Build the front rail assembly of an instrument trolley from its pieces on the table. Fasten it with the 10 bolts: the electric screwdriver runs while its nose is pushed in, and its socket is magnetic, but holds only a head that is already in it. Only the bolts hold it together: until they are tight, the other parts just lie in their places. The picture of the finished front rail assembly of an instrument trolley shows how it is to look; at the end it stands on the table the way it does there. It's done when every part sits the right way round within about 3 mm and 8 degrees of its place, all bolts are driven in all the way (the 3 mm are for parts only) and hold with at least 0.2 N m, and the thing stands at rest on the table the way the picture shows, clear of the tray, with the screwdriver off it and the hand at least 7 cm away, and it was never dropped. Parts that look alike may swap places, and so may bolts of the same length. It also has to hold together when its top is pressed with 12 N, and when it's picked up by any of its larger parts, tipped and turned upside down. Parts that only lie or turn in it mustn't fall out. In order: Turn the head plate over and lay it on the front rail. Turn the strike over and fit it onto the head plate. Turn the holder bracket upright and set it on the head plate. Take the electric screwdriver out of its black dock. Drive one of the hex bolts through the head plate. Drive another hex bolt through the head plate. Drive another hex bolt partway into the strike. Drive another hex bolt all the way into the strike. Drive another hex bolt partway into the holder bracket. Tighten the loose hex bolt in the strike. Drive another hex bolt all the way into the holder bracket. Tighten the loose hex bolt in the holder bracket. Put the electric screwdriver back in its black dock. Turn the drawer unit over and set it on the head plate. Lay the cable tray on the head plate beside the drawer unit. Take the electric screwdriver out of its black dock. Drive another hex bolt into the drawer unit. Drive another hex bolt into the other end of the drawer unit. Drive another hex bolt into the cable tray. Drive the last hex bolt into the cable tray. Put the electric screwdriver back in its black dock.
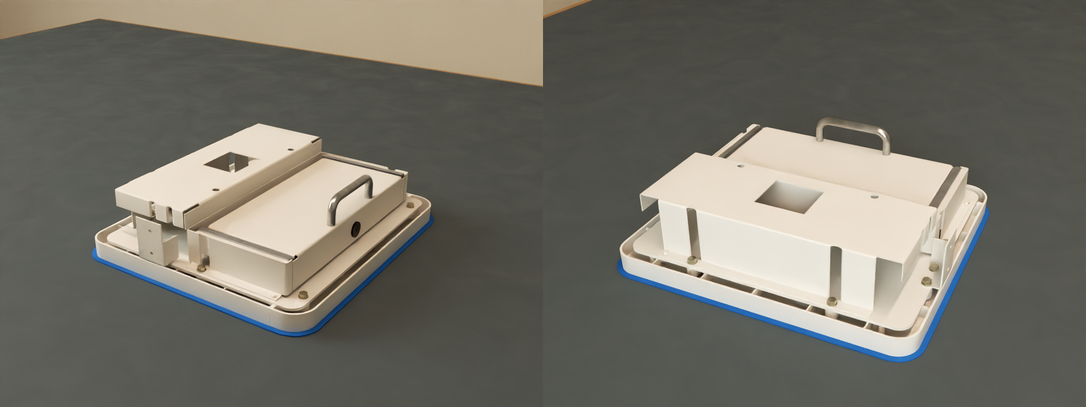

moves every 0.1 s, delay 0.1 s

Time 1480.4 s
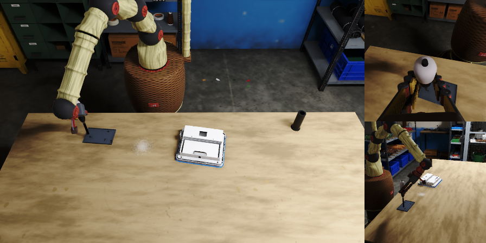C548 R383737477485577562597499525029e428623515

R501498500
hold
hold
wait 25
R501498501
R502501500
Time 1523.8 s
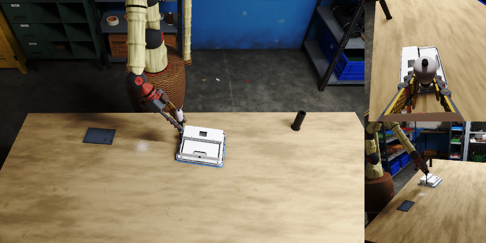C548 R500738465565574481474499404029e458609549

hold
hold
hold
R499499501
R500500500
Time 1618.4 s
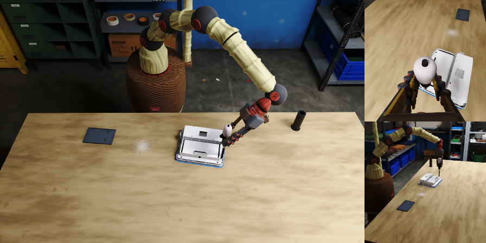C548 R549736441438576483472499596029e523642524

hold
hold
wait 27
R499497501
R499490501
R499479501
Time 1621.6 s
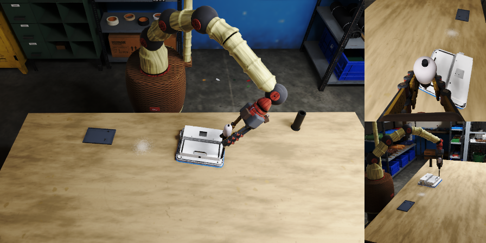C548 R549736441437576483472499596029e523642524

R493468503500501499500
R483461506500504498500
R470461508499507496500
R460463510499510495500
R455467512499512495500
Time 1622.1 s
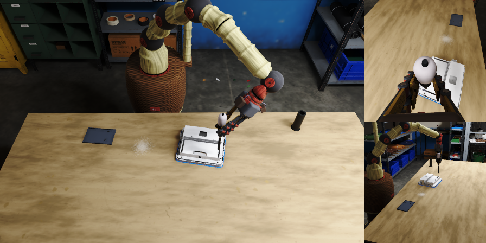C548 R541719443440579486478501598029e516632527

R454468511499513496500
R452472512500513496500
R450475514500514496500
R448479515500514496500
R448481515500515496500
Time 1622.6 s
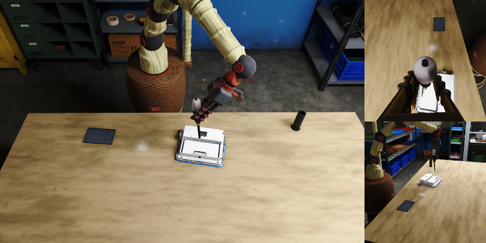C548 R515705449445584499502503600029e498617534

R447485514500516497500
R446488514500516497500
R444491514501516497500
R443493516501517498500
R443496516501518499500
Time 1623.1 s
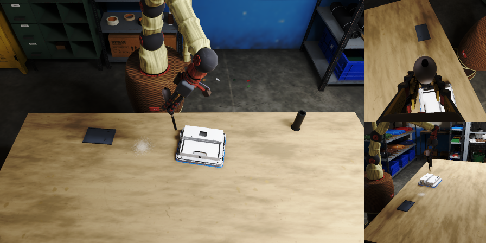C548 R486700456453587514531502595029e481608541

R444498514501517499500
R445499513502517499500
R447501513503517500500
R448503512503517501500
R449505512503517502500
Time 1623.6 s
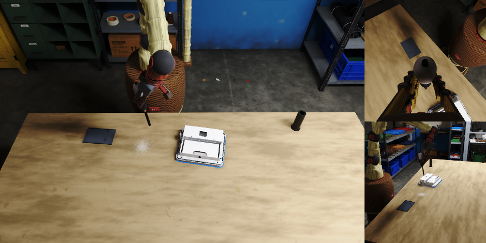C548 R457701463463588530559498580029e468606542

R450508512503517502500
R452511512503517502500
R453514511503516503500
R454517510504515503500
R457523509504514503500
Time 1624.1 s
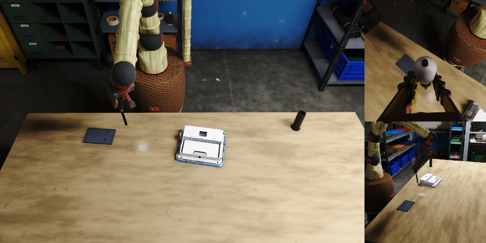C548 R431707469472585545581496558029e457609537

R461529507504513503500
R463533506504512504500
R465534506504512504500
R467533506504511504500
R471531505503509504500
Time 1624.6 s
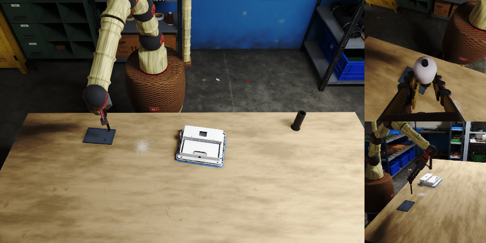C548 R410724472480579558593497536029e446618525

R480527503502506503500
R491522501501503502500
R498514501
hold
hold
